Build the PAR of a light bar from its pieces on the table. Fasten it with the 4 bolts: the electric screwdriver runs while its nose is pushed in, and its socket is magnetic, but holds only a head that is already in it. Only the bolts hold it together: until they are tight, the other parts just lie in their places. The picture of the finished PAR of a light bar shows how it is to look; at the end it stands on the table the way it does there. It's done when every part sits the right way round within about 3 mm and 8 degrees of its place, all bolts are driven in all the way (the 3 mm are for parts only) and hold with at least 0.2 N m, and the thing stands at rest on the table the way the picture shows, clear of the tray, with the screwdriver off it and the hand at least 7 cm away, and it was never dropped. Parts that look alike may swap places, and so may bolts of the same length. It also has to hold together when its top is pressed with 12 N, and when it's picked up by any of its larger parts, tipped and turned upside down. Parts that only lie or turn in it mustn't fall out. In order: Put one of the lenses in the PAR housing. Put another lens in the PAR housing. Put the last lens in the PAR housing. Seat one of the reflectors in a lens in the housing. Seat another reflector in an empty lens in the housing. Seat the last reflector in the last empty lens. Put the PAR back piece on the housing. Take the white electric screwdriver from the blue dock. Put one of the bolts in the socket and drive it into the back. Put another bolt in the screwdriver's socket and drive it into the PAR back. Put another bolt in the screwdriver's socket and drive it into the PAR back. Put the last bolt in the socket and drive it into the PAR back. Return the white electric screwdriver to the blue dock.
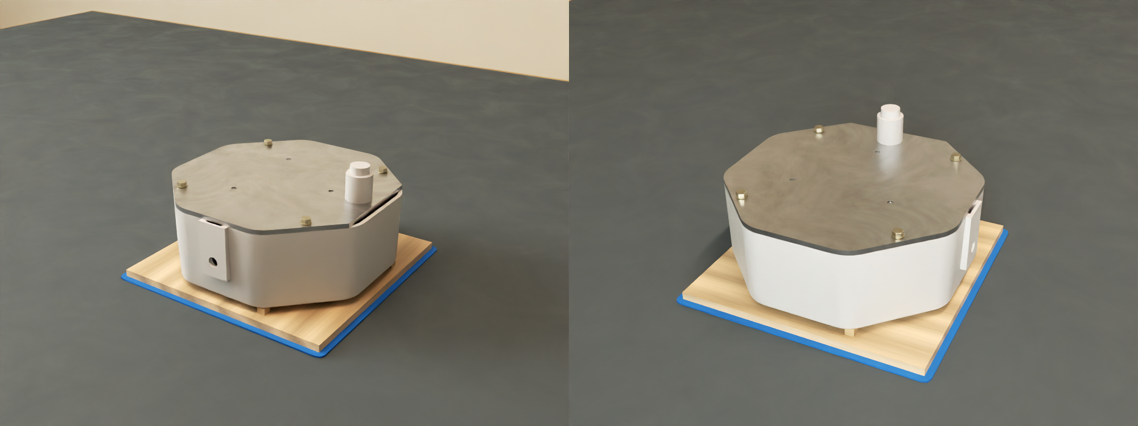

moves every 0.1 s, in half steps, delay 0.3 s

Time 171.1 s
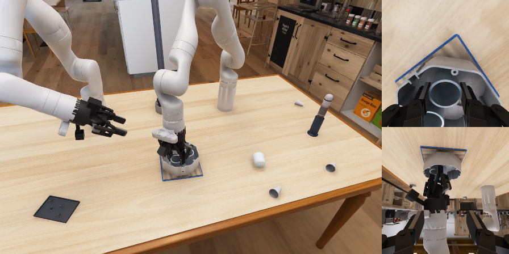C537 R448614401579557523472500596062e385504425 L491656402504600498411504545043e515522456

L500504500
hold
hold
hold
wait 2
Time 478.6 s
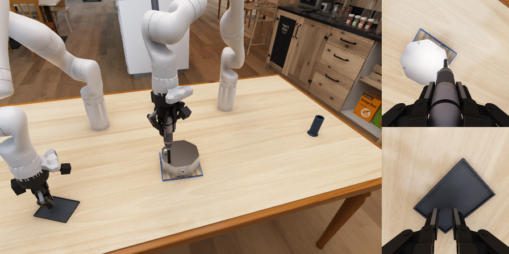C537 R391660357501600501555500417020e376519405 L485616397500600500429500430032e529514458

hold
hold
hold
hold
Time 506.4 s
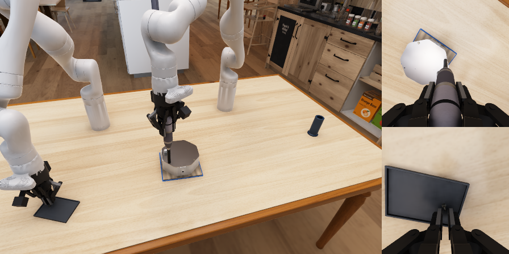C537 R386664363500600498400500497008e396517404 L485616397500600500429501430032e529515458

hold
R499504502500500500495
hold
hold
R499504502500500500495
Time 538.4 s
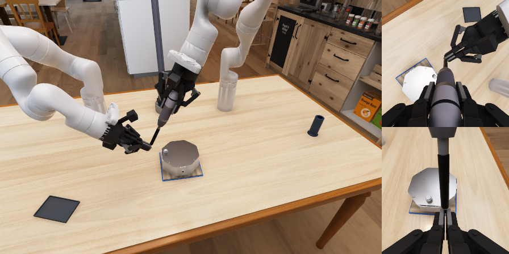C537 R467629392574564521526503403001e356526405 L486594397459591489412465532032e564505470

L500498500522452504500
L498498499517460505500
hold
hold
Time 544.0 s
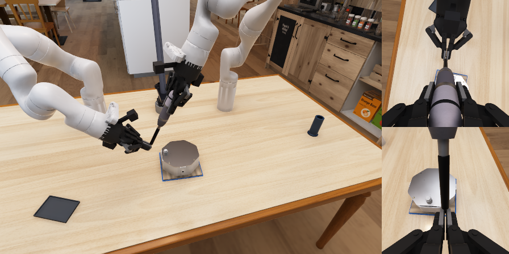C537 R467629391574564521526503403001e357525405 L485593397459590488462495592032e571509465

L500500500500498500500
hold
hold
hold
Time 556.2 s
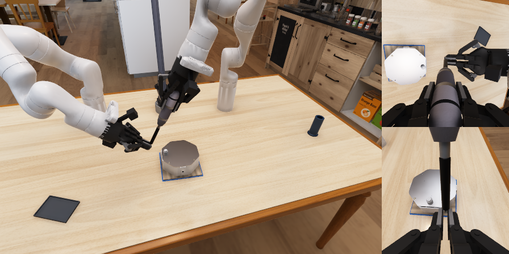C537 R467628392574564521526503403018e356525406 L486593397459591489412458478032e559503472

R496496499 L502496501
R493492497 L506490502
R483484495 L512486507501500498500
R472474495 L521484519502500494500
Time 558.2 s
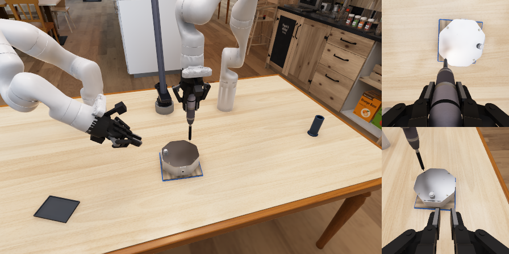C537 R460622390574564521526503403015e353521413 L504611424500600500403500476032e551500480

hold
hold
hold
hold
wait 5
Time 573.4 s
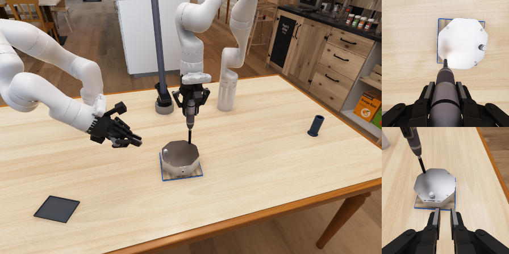C537 R460622390574564521526503403015e353521413 L504616424500600500403500476032e550500478

L522460504
L547464512
L571474522
L596484525
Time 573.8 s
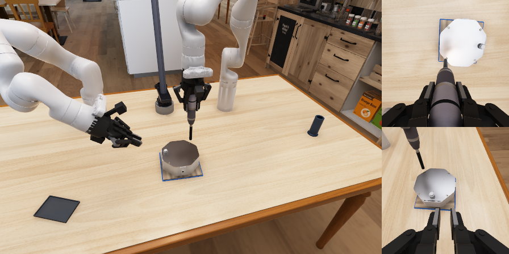C537 R460622390574564521526503403015e353521413 L505610424500600500403500476032e551499480

L605484522
L612490527
L612496531
L613496530
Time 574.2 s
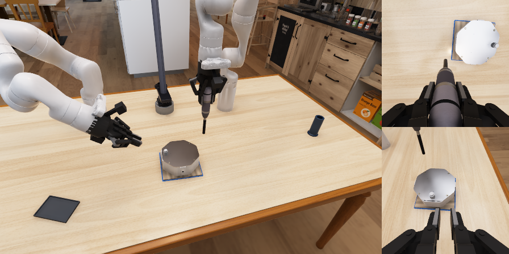C537 R460622390574564521526503403015e352521413 L521605428500600500403500476032e556496492

L613494525
L609490528
L606490531
L606488531
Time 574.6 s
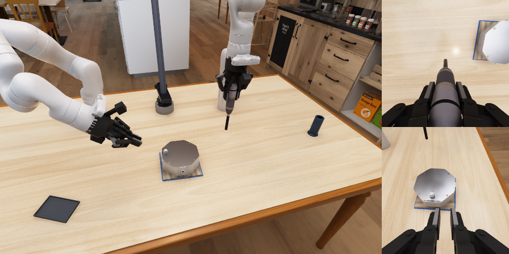C537 R460622390574564521526503403015e352521413 L544604434500600500403500476032e558493505

L609488528
L607488527
L607492527
L611496529
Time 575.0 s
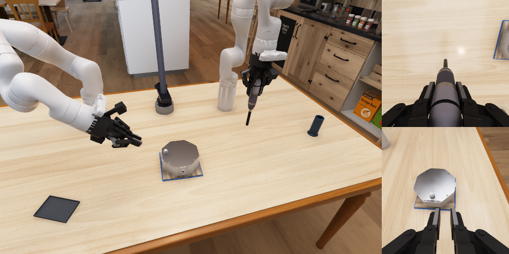C537 R460622390574564521526503403015e352521413 L567602440500600500403500476032e557492513

L615496530
L613494530
L609490528
L609492528
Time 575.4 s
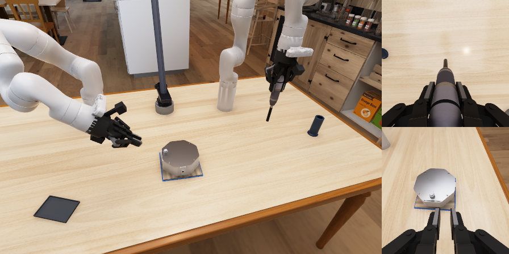C537 R460622390574564521526503403015e352521413 L590601446500600500403500476032e558492514

L611492529
L609494528e549508480
L607492527
L609494528
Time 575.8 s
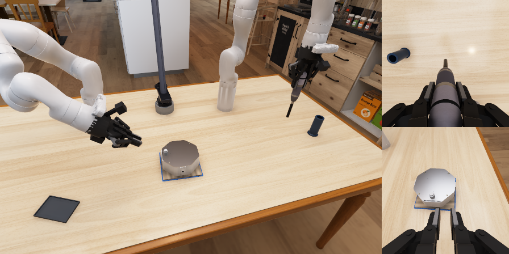C537 R460622390574564521526503403015e353521413 L613600452500600500403500476032e563493511

L613496530
L605498528
L589502524
L564514519
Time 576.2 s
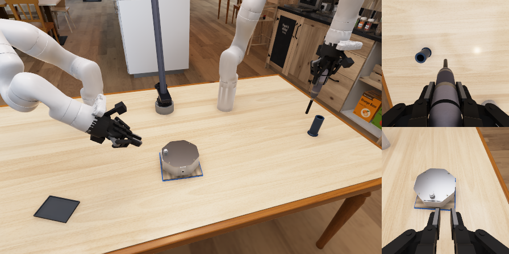C537 R460622390574564521526503403015e353521413 L635598458500600500403500476032e574495506

L540526514
L519528507
L506520502
L501508498
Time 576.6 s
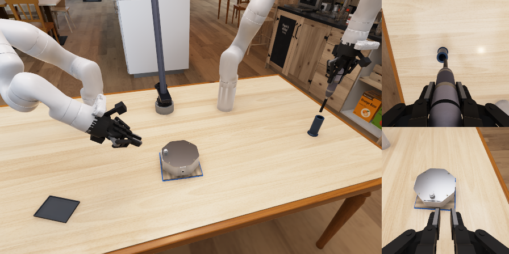C537 R460622390574564521526503403015e353521413 L652600463500600500403500476032e586499502

hold
hold
L498498499
hold
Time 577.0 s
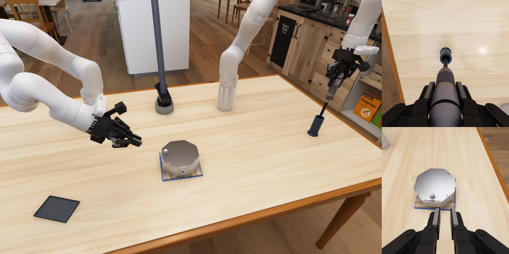C537 R460622390574564521526503403015e353521413 L654604463500600500403500476032e588500502

hold
L500498500
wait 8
L500500500
L501508498
L501518498
L500528500
L498534499
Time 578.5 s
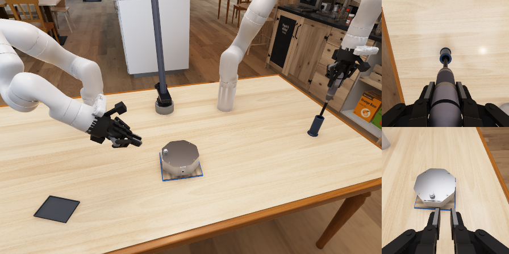C537 R460622390574564521526503403015e353521413 L653604463500600500403500476032e588500502

L497542501
L497548501
L499554502
L500558500
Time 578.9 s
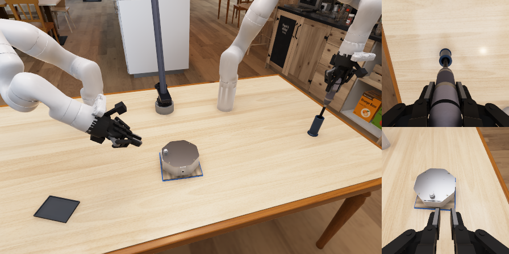C537 R460622390574564521526503403015e353521413 L653611463500600500403500476032e590500501

L501556498
L501544496
L503532499
L502522501
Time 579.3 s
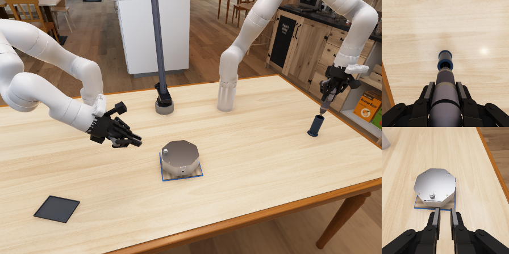C537 R460622390574564521526503403015e353521413 L653623463500600500403500476032e593502499

L499512502
hold
L500500500
hold
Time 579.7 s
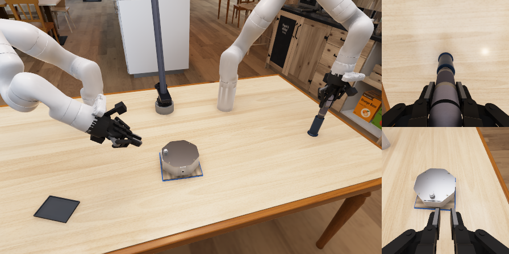C537 R460622390574564521526503403015e353521413 L654630463500600500403500476032e597504497

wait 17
L500502500498500499527
hold
hold
hold
hold
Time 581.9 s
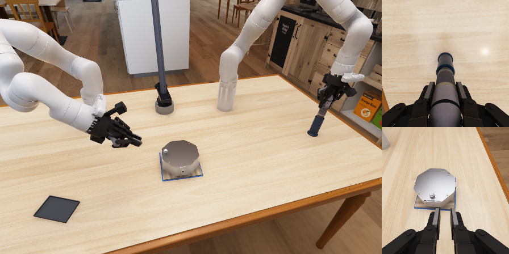C537 R460622390574564521526503403015e353521413 L653630463500600500403500476032e597504497

L500500500
hold
L500494500
L500488500
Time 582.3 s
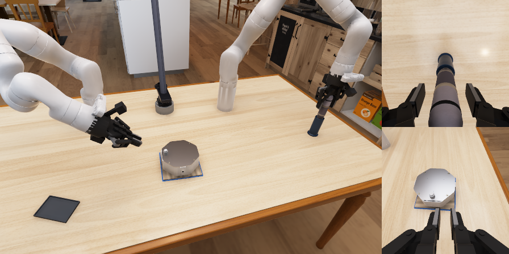C537 R460622390574564521526503403015e353521413 L653630463500600500403500476060e597504497

L502474501
L501462503
L502446505
L500438506
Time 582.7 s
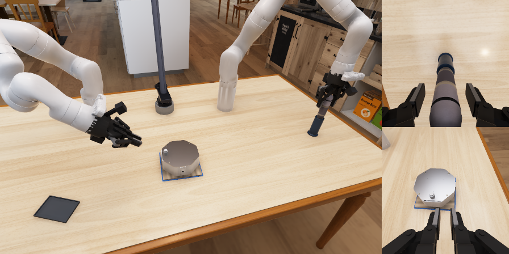C537 R460622390574564521526503403015e353521413 L653629463500600499403500476060e596504497

L500438504
L500442500
L500456500502500501500
L501470498
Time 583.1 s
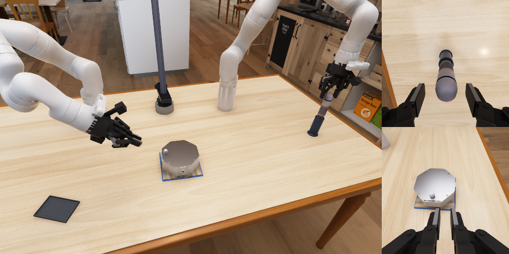C537 R460622390574564521526503403015e353521413 L653617464501600499403500476060e592502500

L501488498
L498496499
hold
hold
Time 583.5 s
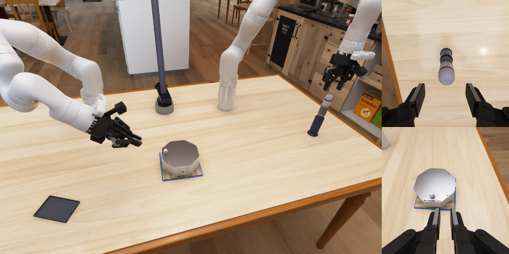C537 R460622390574564521526503403015e353521413 L654609464501600500403501476060e589500501

hold
hold
hold
hold
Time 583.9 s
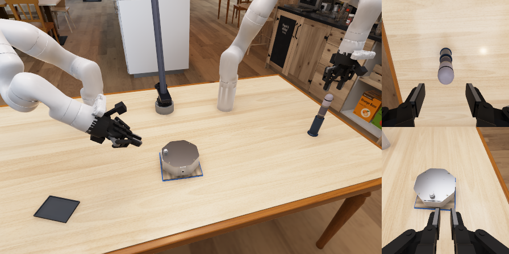C537 R460622390574564521526503403015e353521413 L653609464500600500403500476060e589500501

hold
hold
hold
hold
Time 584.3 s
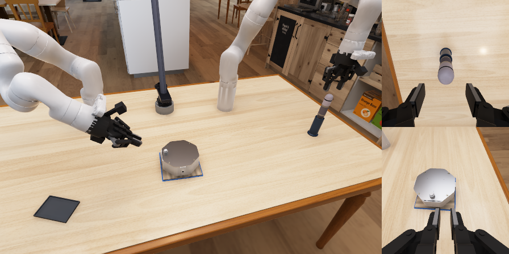C537 R460622390574564521526503403015e353521413 L653609464500600500403500476060e589500501

done
